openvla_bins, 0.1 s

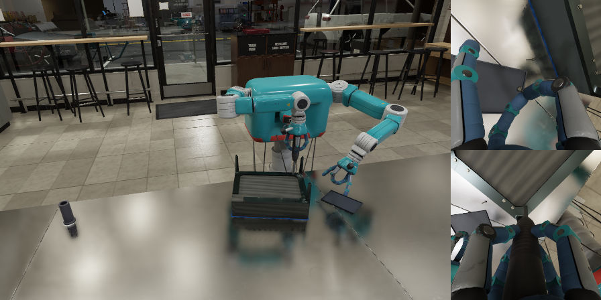R 308 -8 1279, 3 89 46, 14 -46 88, 25, tips 0 -19 122, 18 0 122, 0 20 122, -19 0 122. L 468 145 1257, -51 82 26, -81 -35 -47, 0, tips 0 5 111, 76 0 122, 0 -6 111, -76 0 122. Base. Camera 793, -3 -89 -45

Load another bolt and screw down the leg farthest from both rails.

128 128 128 128 128 128 21 128 128 128 128 128 128 128 128 128 128 128 128 128 126 128 121 138 136 0 128 128 128 128 128 128 128 128 128 128 128 128 128 128 128
